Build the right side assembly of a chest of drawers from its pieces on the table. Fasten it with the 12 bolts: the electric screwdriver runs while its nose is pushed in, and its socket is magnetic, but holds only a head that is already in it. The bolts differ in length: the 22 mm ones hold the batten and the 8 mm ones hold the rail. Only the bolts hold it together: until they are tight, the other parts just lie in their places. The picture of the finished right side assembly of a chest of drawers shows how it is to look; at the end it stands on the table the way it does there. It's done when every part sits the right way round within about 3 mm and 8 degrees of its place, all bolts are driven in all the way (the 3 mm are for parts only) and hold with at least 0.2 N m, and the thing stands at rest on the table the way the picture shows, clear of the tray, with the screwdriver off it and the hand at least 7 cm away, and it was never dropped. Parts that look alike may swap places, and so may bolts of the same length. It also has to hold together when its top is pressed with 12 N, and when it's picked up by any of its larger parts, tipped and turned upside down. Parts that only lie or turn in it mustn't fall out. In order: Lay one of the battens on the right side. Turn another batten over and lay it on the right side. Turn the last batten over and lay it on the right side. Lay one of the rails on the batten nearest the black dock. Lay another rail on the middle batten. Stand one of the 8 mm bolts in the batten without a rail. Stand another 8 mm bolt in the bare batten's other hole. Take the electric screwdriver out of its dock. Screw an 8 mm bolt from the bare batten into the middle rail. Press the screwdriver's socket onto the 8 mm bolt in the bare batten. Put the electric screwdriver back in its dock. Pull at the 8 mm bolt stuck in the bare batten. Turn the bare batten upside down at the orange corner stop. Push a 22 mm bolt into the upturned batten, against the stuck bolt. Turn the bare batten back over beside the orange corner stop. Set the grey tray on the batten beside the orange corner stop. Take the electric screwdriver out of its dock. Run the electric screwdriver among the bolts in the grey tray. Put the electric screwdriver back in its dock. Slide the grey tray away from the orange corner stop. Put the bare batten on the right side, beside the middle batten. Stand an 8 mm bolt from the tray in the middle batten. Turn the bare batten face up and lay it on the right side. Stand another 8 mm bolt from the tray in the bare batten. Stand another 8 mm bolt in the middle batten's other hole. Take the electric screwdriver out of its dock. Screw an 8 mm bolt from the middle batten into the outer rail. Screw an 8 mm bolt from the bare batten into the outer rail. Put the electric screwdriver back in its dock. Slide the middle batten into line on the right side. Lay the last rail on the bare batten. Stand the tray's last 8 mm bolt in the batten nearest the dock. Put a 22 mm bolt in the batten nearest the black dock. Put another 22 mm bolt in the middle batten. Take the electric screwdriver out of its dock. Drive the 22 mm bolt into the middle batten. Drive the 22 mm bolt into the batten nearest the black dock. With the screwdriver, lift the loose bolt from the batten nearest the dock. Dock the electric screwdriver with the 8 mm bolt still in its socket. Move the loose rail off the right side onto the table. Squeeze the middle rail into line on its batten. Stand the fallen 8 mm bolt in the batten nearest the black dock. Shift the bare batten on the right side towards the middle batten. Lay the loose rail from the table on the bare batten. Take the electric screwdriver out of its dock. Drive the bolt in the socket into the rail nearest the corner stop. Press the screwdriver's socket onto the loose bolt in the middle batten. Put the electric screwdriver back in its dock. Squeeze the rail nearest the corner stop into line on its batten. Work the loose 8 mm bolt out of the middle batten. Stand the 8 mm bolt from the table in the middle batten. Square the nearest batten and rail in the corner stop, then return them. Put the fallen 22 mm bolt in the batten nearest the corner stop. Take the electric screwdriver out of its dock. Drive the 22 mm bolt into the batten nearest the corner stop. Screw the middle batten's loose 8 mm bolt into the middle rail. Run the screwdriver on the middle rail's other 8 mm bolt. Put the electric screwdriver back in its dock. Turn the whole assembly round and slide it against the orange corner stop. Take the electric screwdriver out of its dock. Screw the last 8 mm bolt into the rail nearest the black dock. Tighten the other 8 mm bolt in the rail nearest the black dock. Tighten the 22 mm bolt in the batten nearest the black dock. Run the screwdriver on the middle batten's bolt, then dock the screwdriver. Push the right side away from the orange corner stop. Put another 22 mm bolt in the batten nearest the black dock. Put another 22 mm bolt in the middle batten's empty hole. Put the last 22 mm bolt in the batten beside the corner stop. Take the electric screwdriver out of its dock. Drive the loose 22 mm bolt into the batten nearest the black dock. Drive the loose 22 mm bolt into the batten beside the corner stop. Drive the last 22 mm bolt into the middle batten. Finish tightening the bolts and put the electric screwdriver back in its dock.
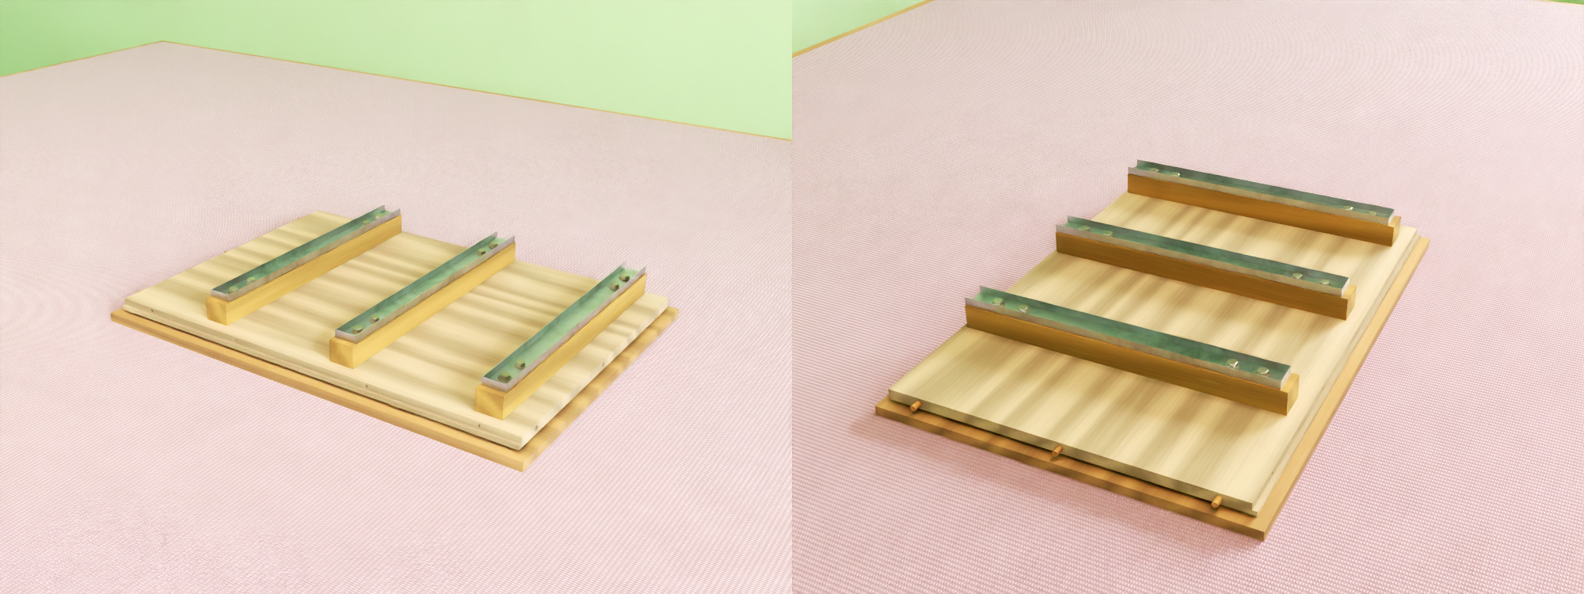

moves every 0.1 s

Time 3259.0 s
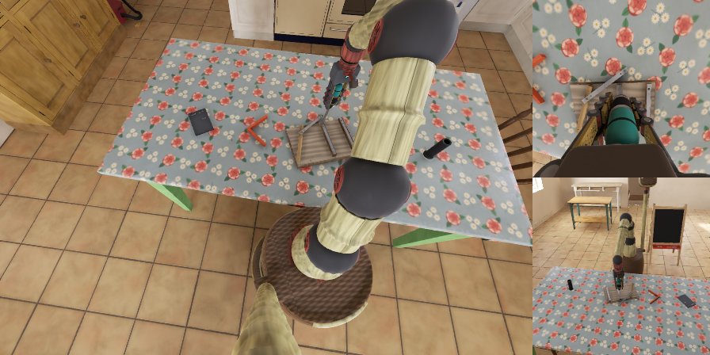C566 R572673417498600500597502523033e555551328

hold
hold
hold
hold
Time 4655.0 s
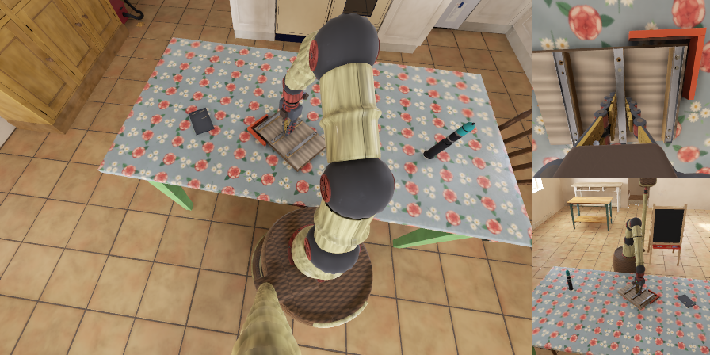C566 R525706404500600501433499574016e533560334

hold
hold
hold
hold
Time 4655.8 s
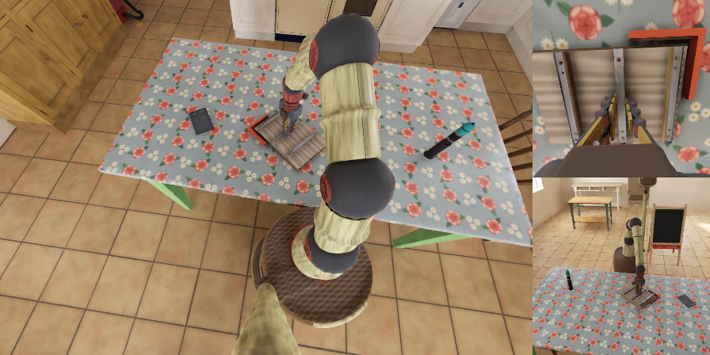C566 R525706404500600501433499574016e533560334

hold
hold
hold
hold
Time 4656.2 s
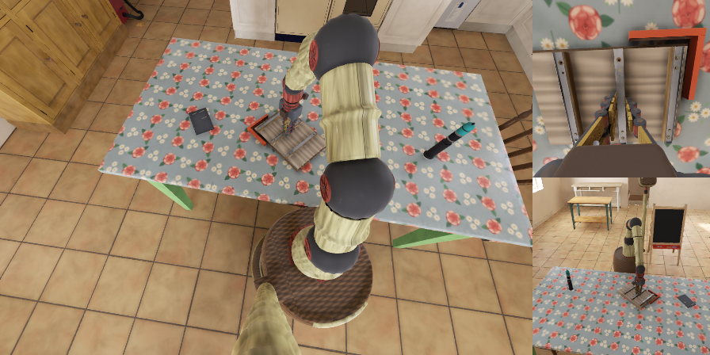C566 R525706404500600501433499574016e533560334

hold
hold
hold
hold
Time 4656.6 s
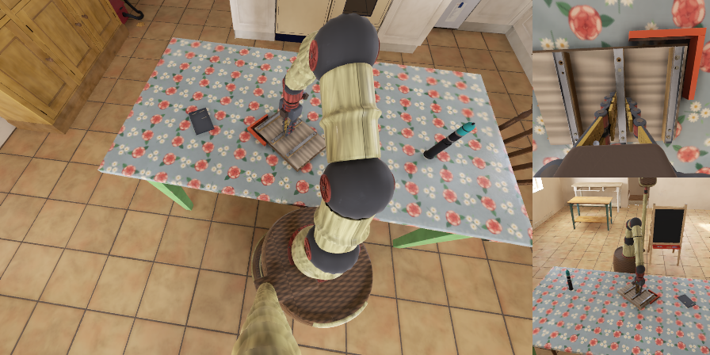C566 R525706404500600501433499574016e533560334

hold
hold
hold
hold
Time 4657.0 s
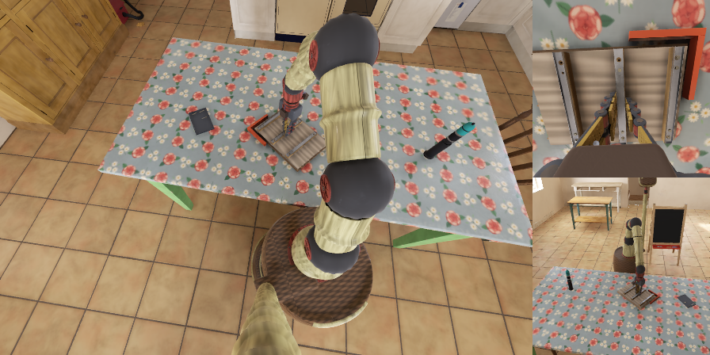C566 R525706404500600501433499574016e533560334

hold
R498499499
R497499499
hold
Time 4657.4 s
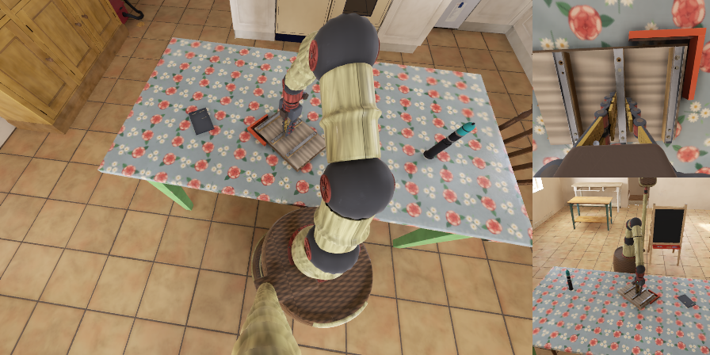C566 R524706404500600501433499574016e533559333

R496499499500501501500
R496499500
R495499500
R495500501
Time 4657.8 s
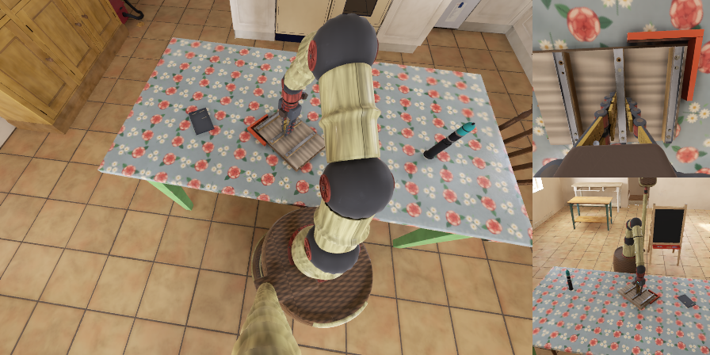C566 R524706404500600501433500575016e532560334

R495500501
hold
R496500501
hold
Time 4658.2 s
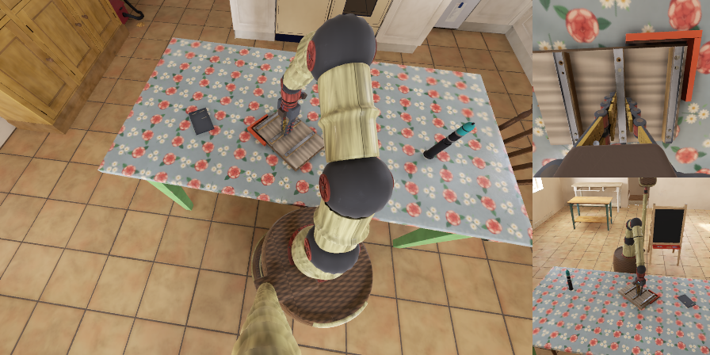C566 R523706405500600500434500575016e532560334

hold
hold
hold
hold
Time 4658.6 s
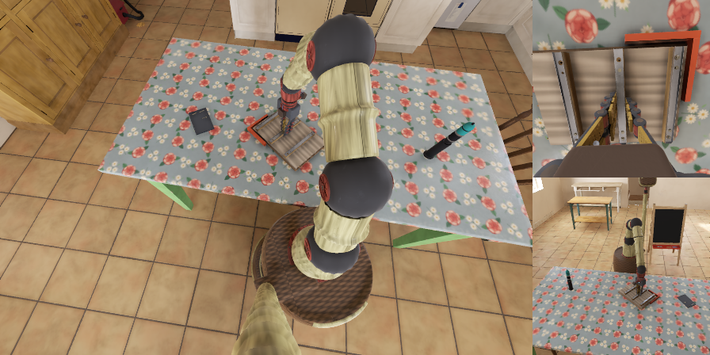C566 R522706405500600500434500575016e532560334

hold
hold
hold
hold
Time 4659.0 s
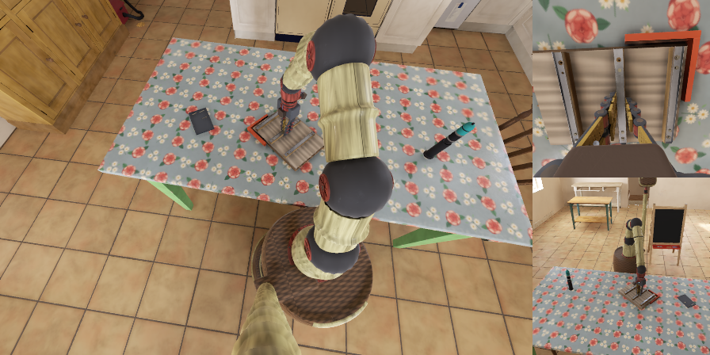C566 R522706405500600500434500575016e532560334

hold
hold
hold
hold
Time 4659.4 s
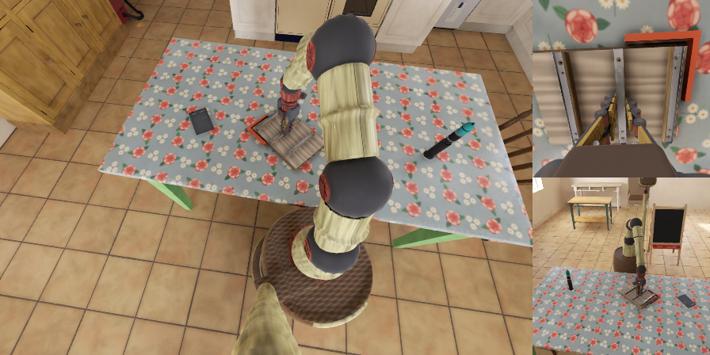C566 R522706405500600500434500575016e532560334

hold
hold
hold
hold
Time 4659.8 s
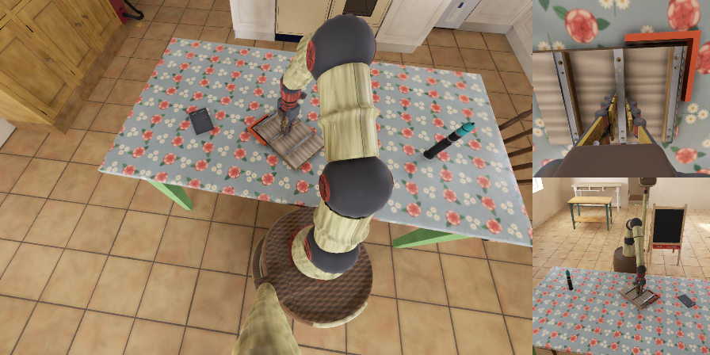C566 R522706405500600500434500575016e532560334

hold
hold
hold
hold
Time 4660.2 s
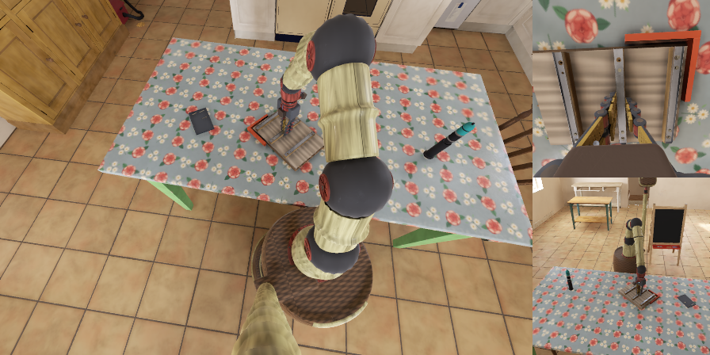C566 R522706405500600500434500575016e532560334

hold
hold
hold
hold
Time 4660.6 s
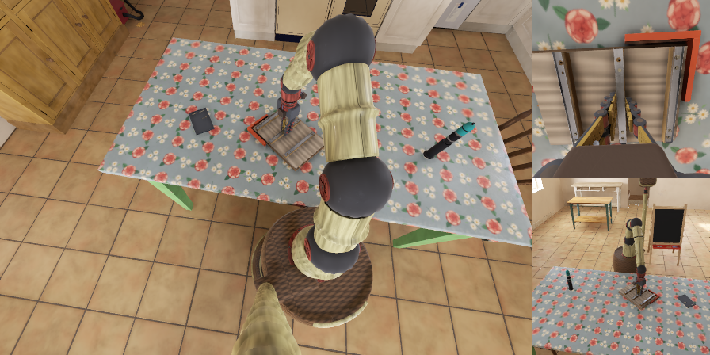C566 R522706405500600500434500575016e532560334

hold
hold
hold
hold
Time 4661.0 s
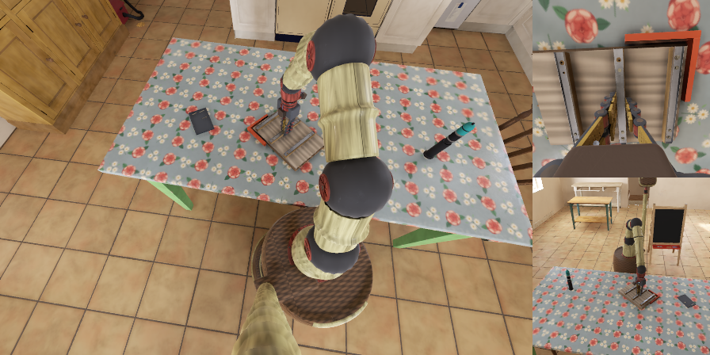C566 R522706405500600500434500575016e532560334

R499499499
hold
hold
R499500499500501500514
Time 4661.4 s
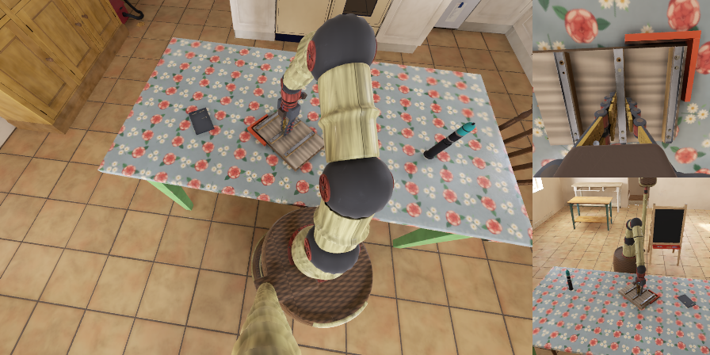C566 R523706404500600501434499575016e532560334

hold
hold
hold
hold
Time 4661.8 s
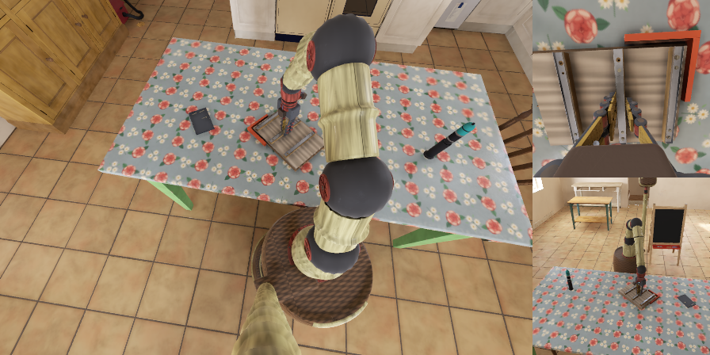C566 R523707405500600500434500575021e532560334

hold
hold
hold
hold
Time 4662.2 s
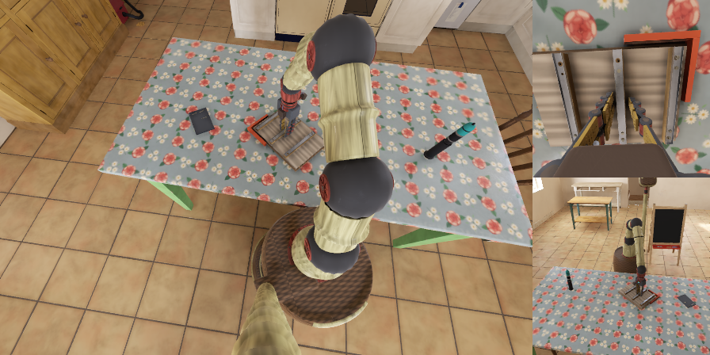C566 R523707404500600501434499575030e532560334

hold
hold
hold
hold
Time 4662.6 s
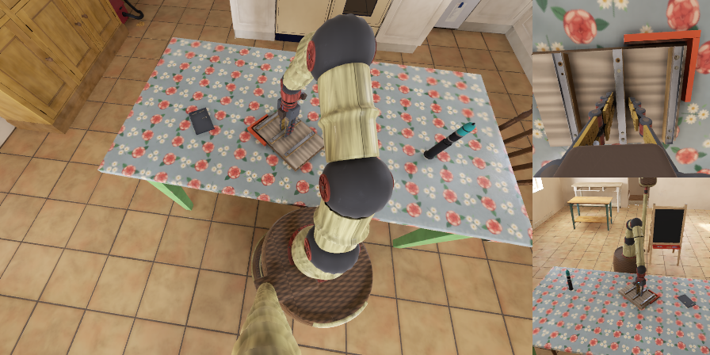C566 R523707404500600501434499575030e533560334

hold
R500497500
R500496500
R500494499
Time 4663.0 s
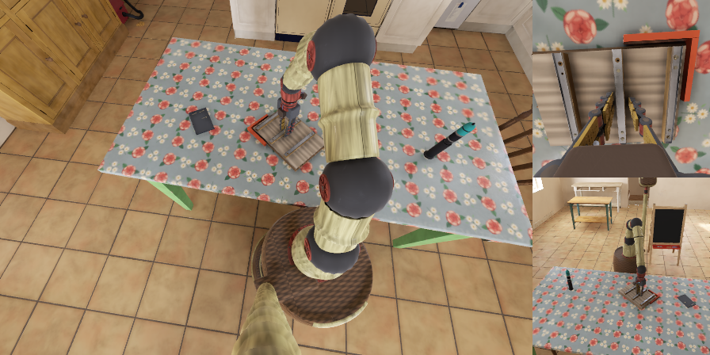C566 R523706404500600501434499575030e533560334

R501492498
R501489499
R500488499
R500487499
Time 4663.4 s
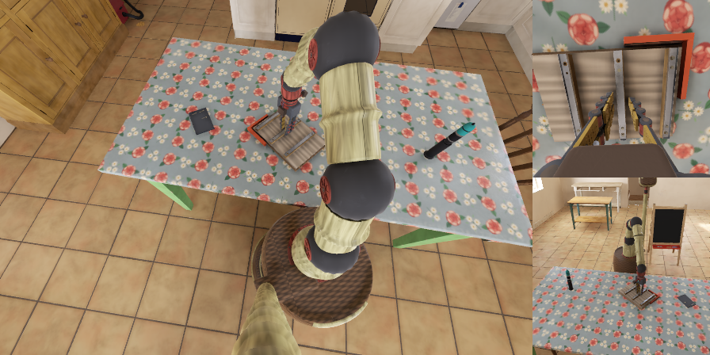C566 R523703404500600501434499575030e533558332

R500487499
R501488500
R501490499
R500493499
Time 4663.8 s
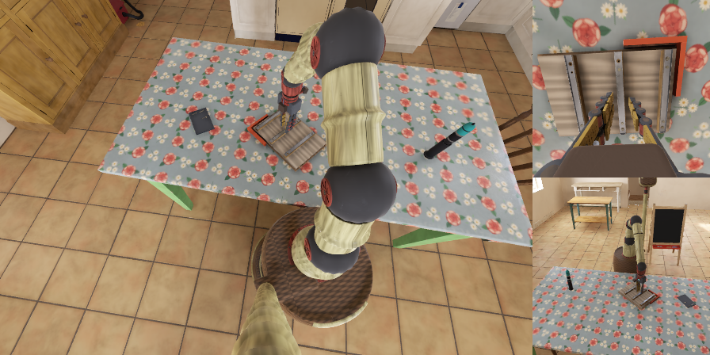C566 R523698404500600501434499575030e533555330

R500495499
hold
hold
R500498499
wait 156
R501498499
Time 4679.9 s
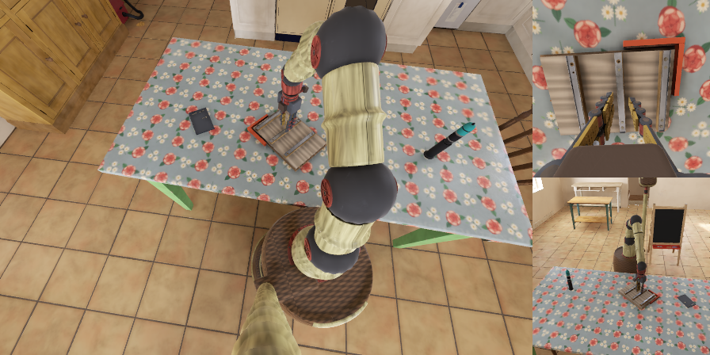C566 R523697404500600501434499575030e533555329

R501496499
R501494499
R501490498501502500500
R501488498500505500490
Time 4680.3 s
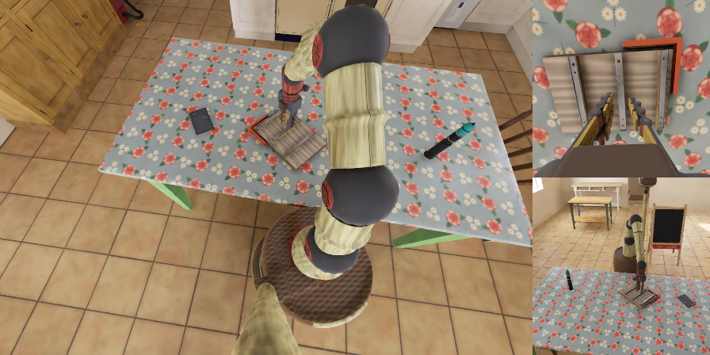C566 R523695404500600501436499577030e533554328

R502487496500512500500
R503490495500521500500
R505493493500530500500
R506495492500537500500
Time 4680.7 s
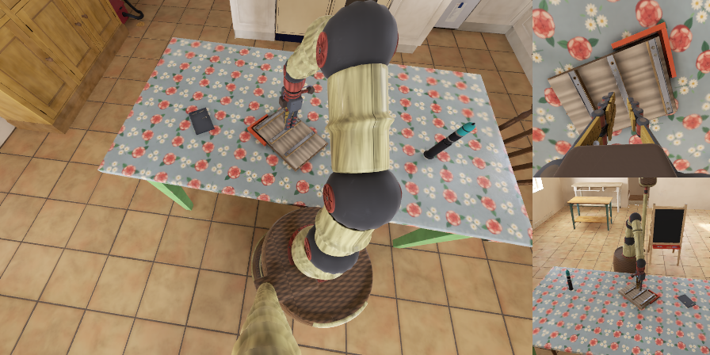C566 R524691402500600501466499594020e534551325

R506498490500541500500
R506499490500543500500
R506499490500543500500
R506499490500544500500
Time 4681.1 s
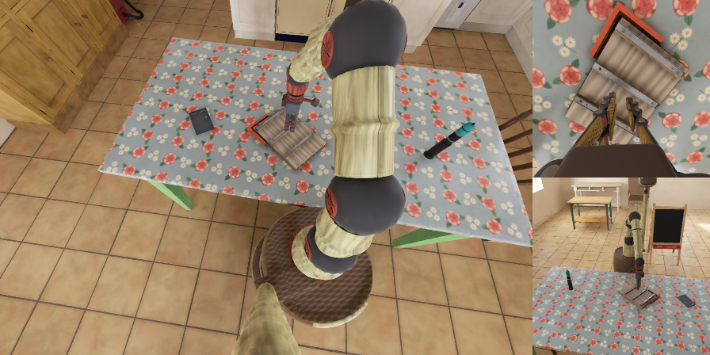C566 R527692399500600502529499596020e535550323

R506500490500544500500
R506499491500544500500
R506499491500544500500
R506500490500544500500
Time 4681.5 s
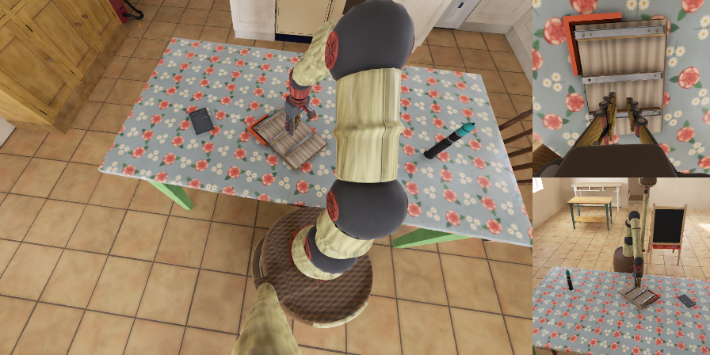C566 R530692395500600502581499558020e536548320

R506500490500544500500
R506500490500544500500
R506499490500544500500
R506499490500544500500
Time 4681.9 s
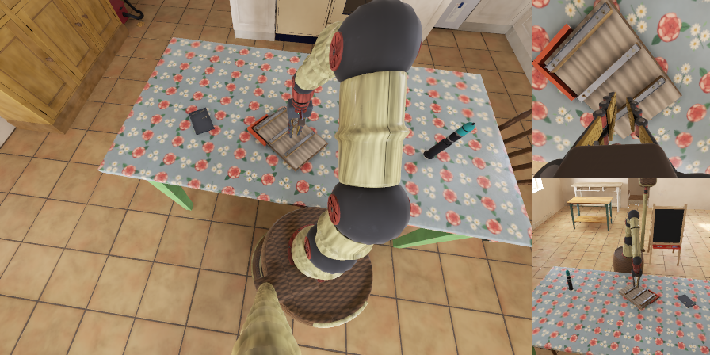C566 R533693391501600502600499497020e537547318

R507499490500543500500
R507500490500543500500
R506499491500544501500
R506500491500544501500
